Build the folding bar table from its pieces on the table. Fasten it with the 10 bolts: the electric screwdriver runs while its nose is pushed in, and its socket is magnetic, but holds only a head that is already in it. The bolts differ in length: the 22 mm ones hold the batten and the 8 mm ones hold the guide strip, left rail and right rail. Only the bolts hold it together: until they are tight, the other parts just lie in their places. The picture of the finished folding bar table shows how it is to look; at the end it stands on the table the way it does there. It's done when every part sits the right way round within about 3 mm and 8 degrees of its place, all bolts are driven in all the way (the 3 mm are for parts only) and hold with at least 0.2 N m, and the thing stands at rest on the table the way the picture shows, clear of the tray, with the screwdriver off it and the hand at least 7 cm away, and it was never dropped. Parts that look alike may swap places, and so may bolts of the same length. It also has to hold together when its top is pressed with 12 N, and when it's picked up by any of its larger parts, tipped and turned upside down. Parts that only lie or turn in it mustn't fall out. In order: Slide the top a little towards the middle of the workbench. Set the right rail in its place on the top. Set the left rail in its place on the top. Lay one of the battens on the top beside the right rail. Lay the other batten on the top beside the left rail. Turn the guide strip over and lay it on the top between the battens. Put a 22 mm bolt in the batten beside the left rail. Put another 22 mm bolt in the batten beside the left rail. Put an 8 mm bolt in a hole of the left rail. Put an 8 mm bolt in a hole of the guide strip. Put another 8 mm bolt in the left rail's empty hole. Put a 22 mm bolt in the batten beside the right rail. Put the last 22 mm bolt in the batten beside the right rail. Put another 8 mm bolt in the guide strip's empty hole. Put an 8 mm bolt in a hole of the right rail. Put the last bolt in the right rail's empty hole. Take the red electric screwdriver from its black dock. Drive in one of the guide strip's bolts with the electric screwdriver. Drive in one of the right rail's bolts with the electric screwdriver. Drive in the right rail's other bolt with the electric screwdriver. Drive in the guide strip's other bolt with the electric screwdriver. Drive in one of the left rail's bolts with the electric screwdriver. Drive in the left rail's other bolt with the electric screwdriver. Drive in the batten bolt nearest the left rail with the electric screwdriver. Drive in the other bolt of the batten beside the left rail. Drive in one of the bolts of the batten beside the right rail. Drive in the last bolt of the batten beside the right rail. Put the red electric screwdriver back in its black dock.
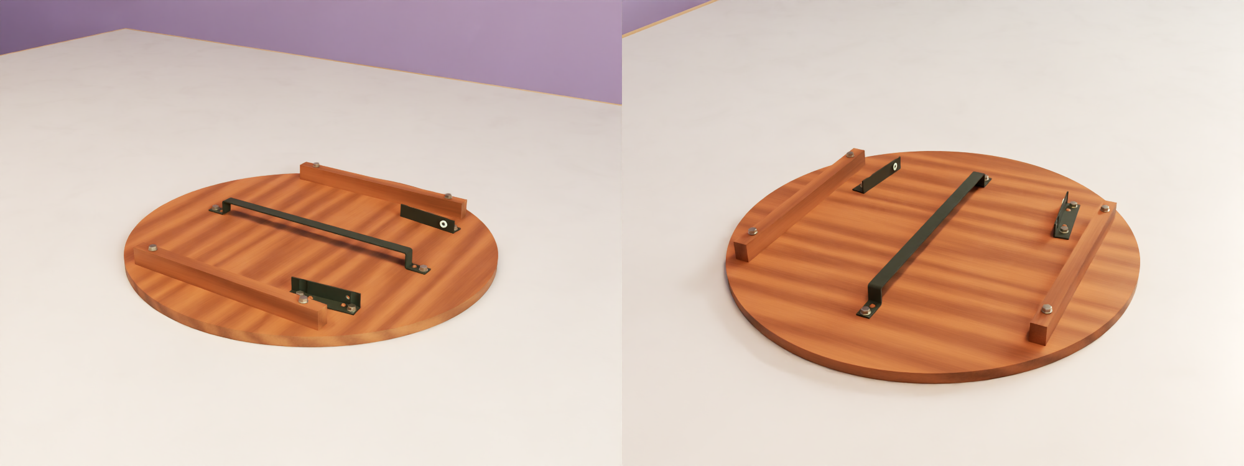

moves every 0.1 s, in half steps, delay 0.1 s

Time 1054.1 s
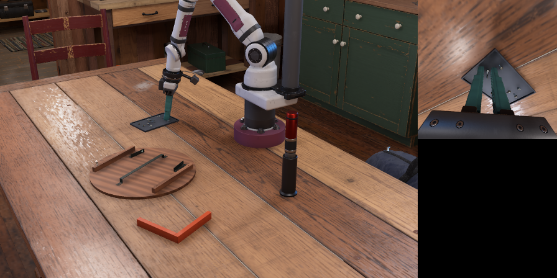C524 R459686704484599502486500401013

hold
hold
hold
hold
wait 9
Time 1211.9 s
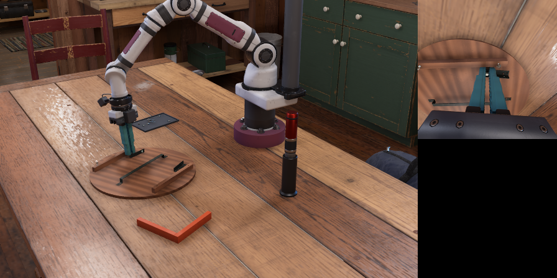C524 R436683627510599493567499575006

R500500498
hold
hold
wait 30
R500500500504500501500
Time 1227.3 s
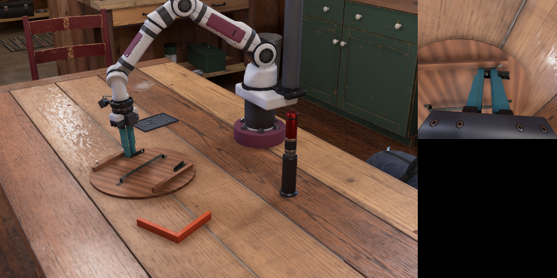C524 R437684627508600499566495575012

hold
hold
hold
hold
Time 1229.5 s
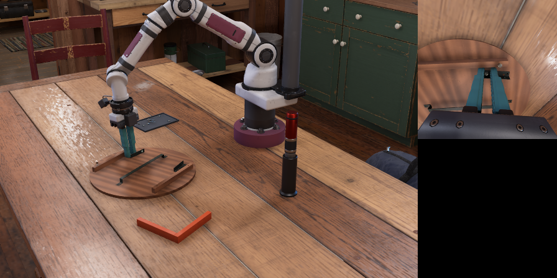C524 R437684627508600499566495575012

hold
hold
hold
hold
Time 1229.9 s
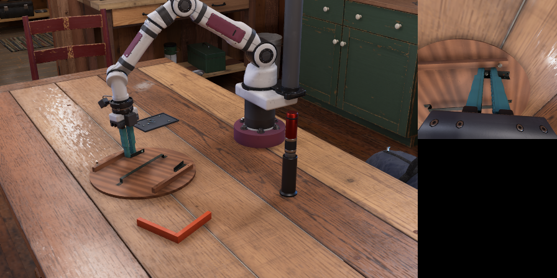C524 R437684627508600499566495575012

hold
hold
hold
hold
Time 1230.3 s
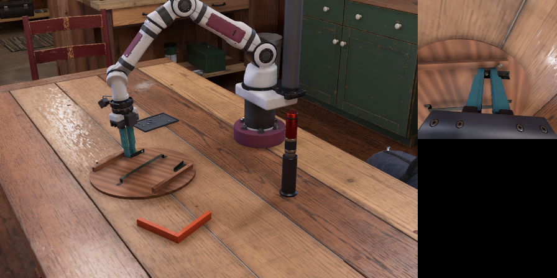C524 R437684627508600499566495575012

hold
hold
hold
hold
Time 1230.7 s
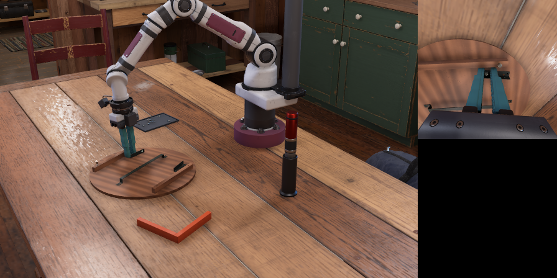C524 R437684627508600499566495575012

hold
hold
hold
hold
hold
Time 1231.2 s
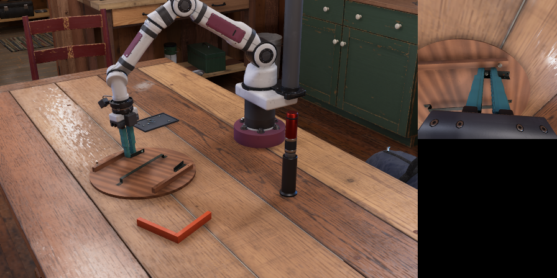C524 R437684627508600499566495575012

hold
hold
hold
hold
hold
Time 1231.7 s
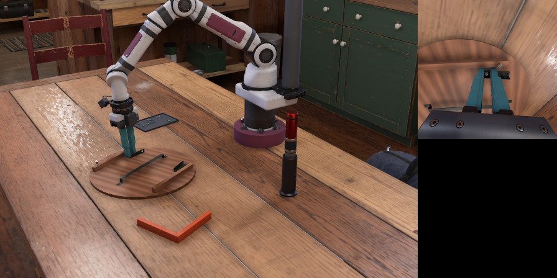C524 R437684627508600499566495575012

hold
hold
hold
hold
hold
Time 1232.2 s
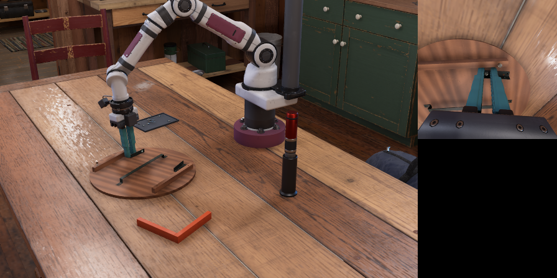C524 R437684627508600499566495575012

hold
hold
hold
hold
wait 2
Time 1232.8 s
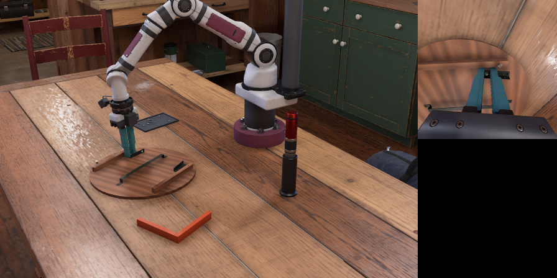C524 R437684627508600499566495575012

hold
hold
hold
hold
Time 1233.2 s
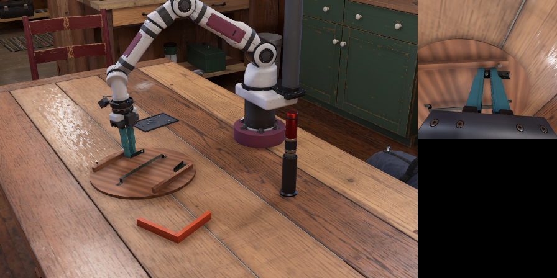C524 R437684627508600499566495575012

hold
hold
hold
hold
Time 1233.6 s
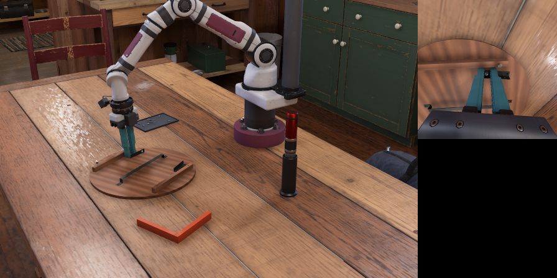C524 R437684627508600499566495575012

hold
hold
hold
hold
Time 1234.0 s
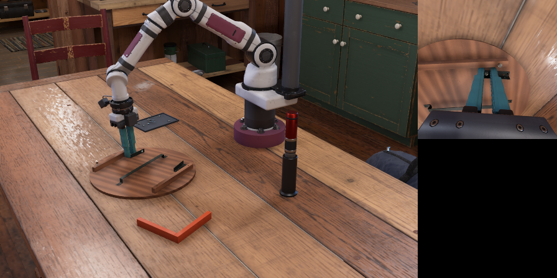C524 R437684627508600499566495575012

hold
hold
hold
hold
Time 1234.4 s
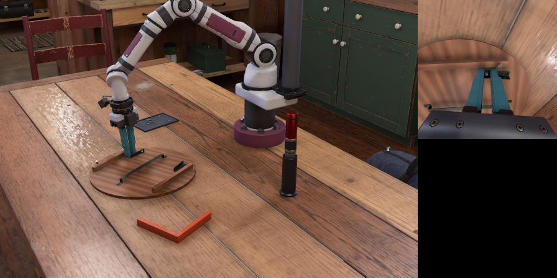C524 R437684627508600499566495575012

hold
hold
hold
hold
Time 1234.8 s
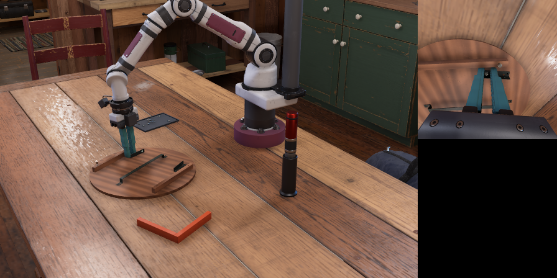C524 R437684627508600499566495575012

hold
hold
hold
hold
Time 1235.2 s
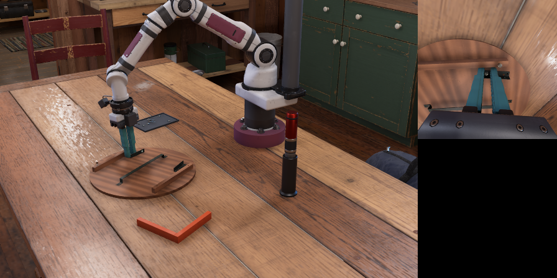C524 R437684627508600499566495575012

hold
hold
hold
hold
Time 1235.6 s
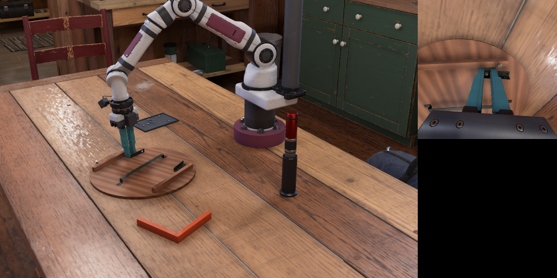C524 R437684627508600499566495575012

hold
hold
hold
hold
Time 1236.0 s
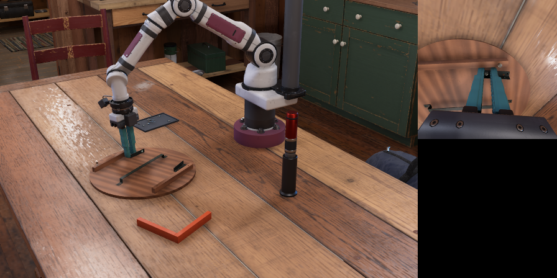C524 R437684627508600499566495575012

hold
hold
hold
hold
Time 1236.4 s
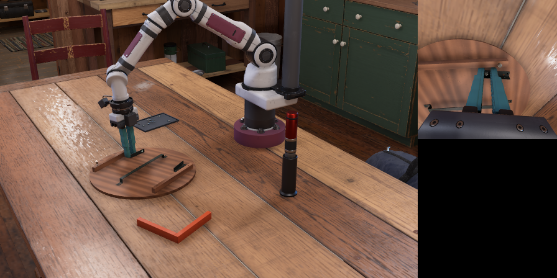C524 R437684627508600499566495575012

R500492500
R500474502
R501458516507506497507
R502450543519518495500
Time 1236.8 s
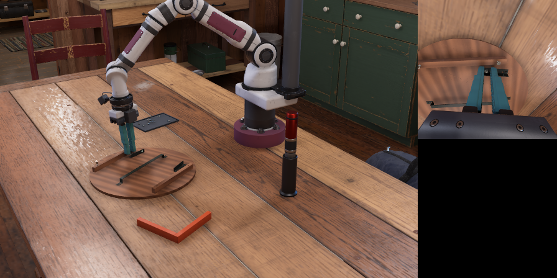C524 R437681627508600500567495574012

R503456572533528496500
R504472592543536498500
R502486602549538499500
R499490604550538503500
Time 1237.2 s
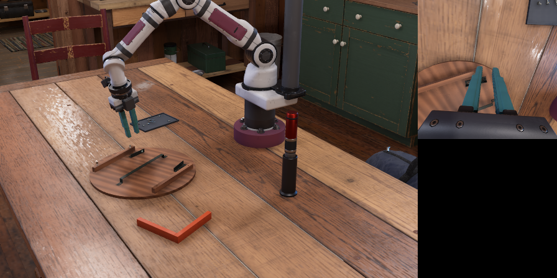C524 R437673644513597522581477554019

R498492601553538508500
R497496597555536510500
R495498593555534512500
R494498588554532516500
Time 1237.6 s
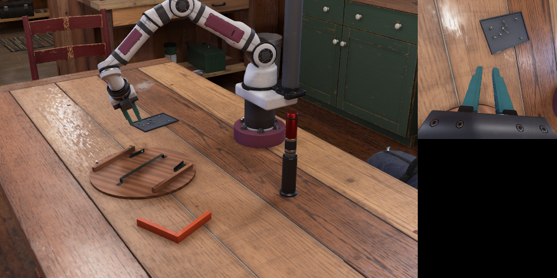C524 R437671666518583553593468518019

R495500584555528520500
R494506578557524525500
R495514572554520526500
R494528564550516525500
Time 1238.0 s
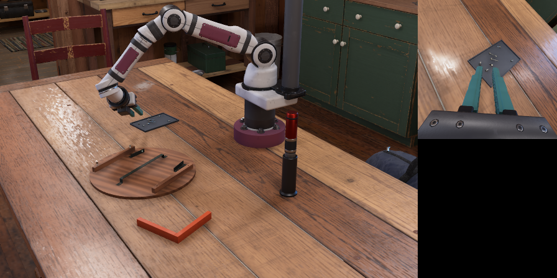C524 R436672683521560577598482487019

R495538550541510522500
R497542528524504513500
R498536512511500506500
R499518504
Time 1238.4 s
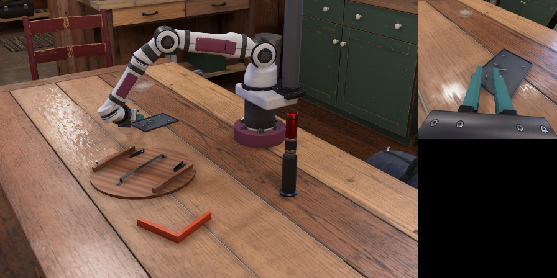C524 R435680692521542588597499477019

hold
hold
hold
hold
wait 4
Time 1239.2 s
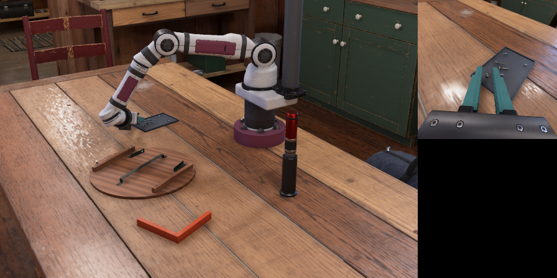C524 R435681692520541589598500478019

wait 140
R500502500500500500491
R500508502
R500512502
R500514502
R500514502
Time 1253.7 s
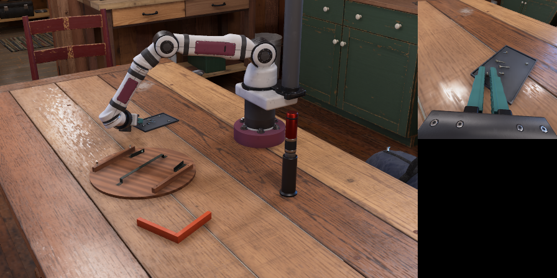C524 R435683693520541589598500478009

hold
hold
R502502500498500500491
hold
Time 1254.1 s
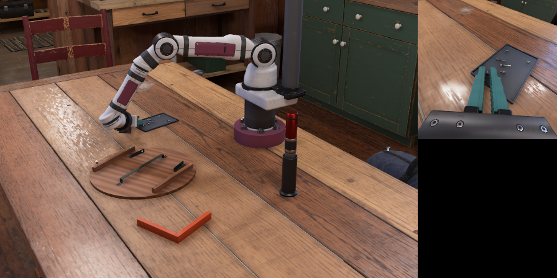C524 R435684693520541589598500478009

hold
hold
hold
hold
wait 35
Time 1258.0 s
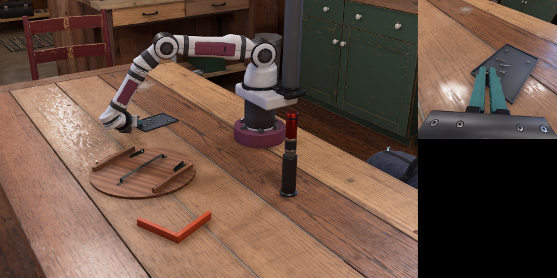C524 R435684693520542589598500478006

hold
hold
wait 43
R500500498
R502480498
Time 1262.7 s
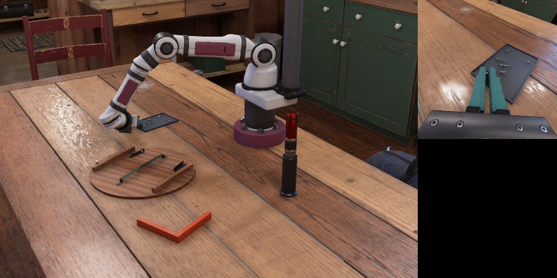C524 R435684693520542589598500478006

R503460494494500497500
R513452476479498492500
R523456453466496486500
R532472437454494484500
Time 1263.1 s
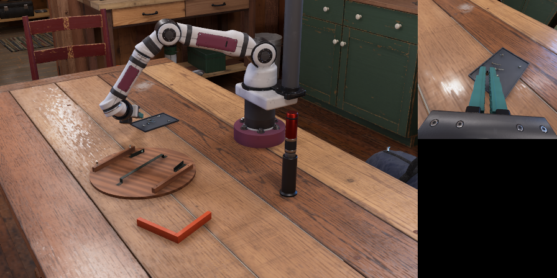C524 R437676689520551584598494481006

R538488426446494484500
R542496414442492485500
R545502407441490487500
R547504401440490493500
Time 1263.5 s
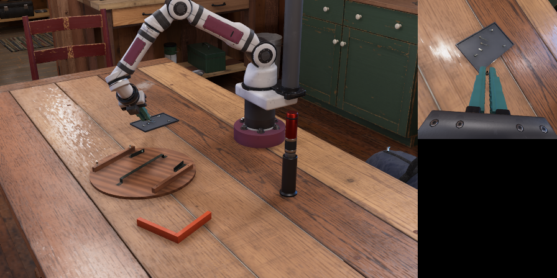C524 R446673672521577560597478493006

R546502394442490497500
R542502390443490500500
R540502389442492504500
R538502393443494510500
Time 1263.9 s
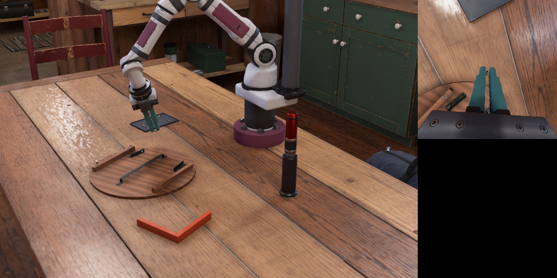C524 R455674649518595525597478511006

R532504400447496513500
R525508417454500516500
R520516436464504518500
R513526464479504513500
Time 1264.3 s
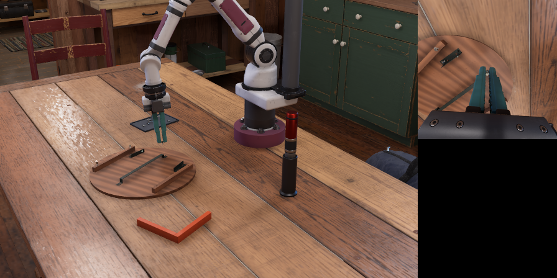C524 R462676629506599491598495518006

R506532487491502506500
R503522496495502503500
R500508498
hold
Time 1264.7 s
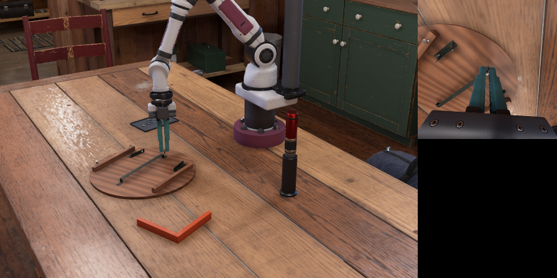C524 R463681626501599484599501516006

hold
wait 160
R502504502
R504506503502500502500
R504508503
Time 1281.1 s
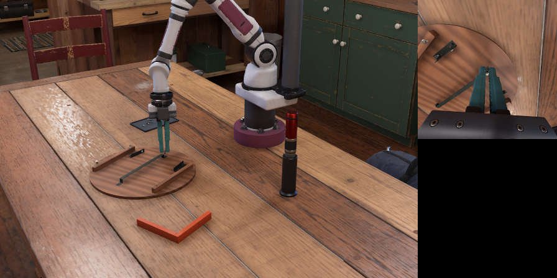C524 R463682626501599484599501516006

R504508503
R502506502502500500500
hold
hold
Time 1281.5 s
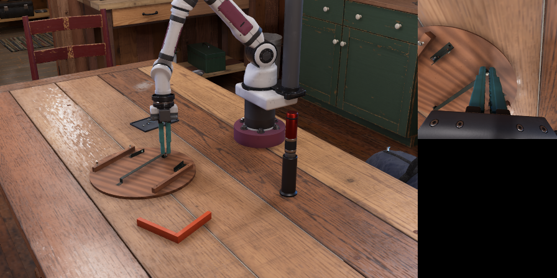C524 R464683627500599486599502516006

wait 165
R500500498500500502500
hold
hold
hold
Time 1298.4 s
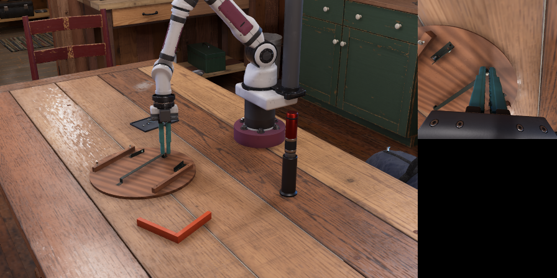C524 R464683627499599486599503516006

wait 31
R500498498502500500500
R498498498504500499500
hold
hold
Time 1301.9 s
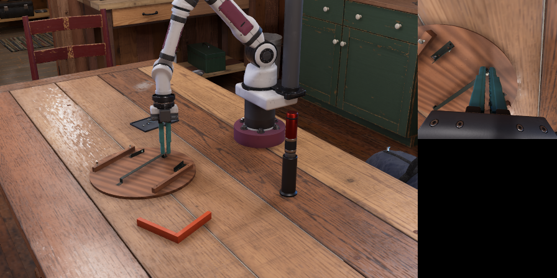C524 R464683626500599487599502516006

hold
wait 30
R500502500
hold
R500502500
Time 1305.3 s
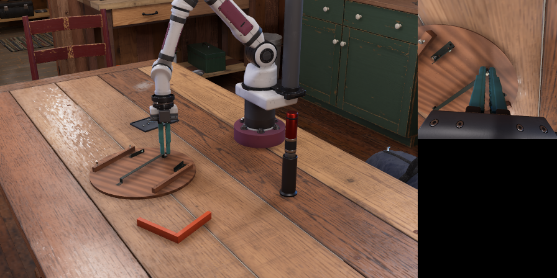C524 R464683626500599487599502516006

R502502500
R502502500
R500502500
R500504500
hold
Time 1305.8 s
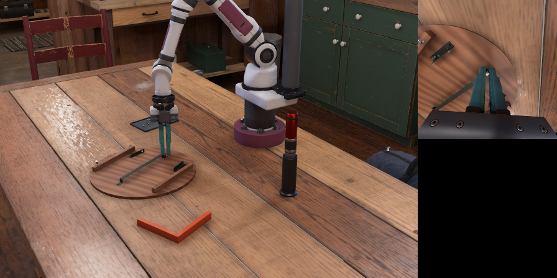C524 R464683626500599487599502516006

R500500500
hold
hold
hold
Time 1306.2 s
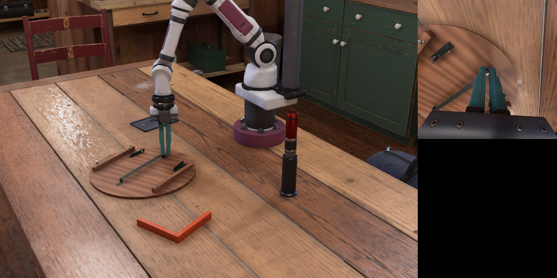C524 R464683626500599487599502516006

hold
hold
hold
hold
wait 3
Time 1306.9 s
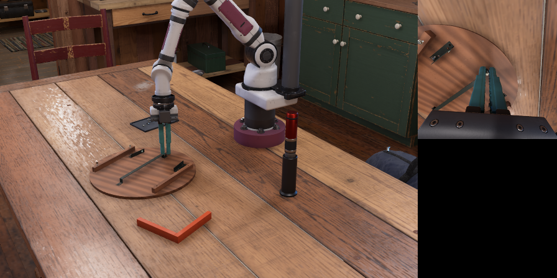C524 R464683626500599487599502516006

hold
hold
hold
hold
hold
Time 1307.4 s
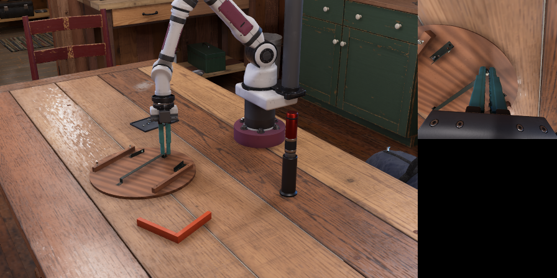C524 R464683626500599487599502516006

hold
hold
hold
hold
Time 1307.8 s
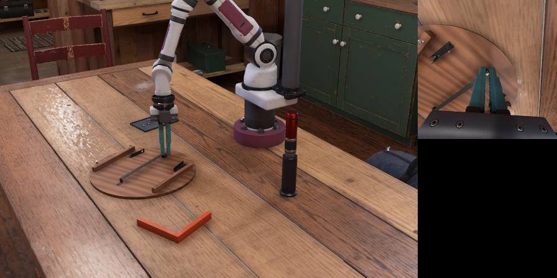C524 R464683626500599487599502516006

hold
hold
hold
hold
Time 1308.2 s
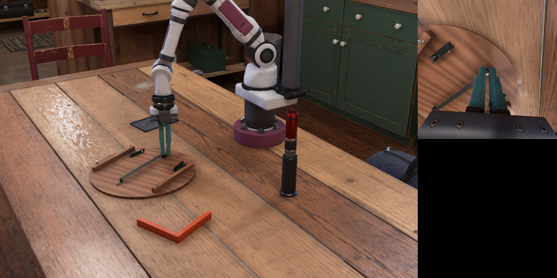C524 R464683626500599487599502516006

hold
hold
hold
hold
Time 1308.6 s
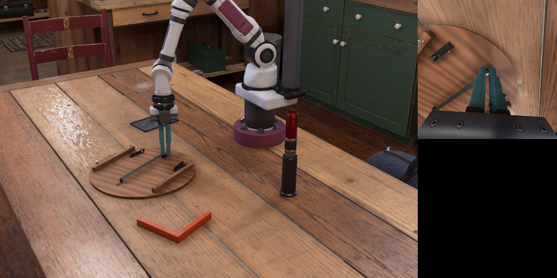C524 R464683626500599487599502516006

hold
hold
hold
hold
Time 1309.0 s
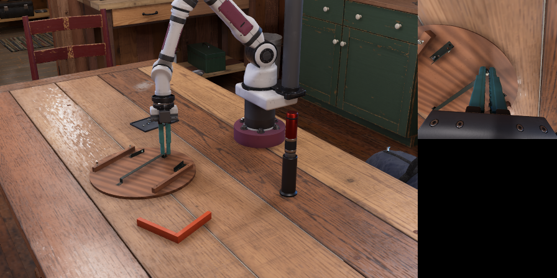C524 R464683626500599487599502516006

hold
hold
hold
hold
hold
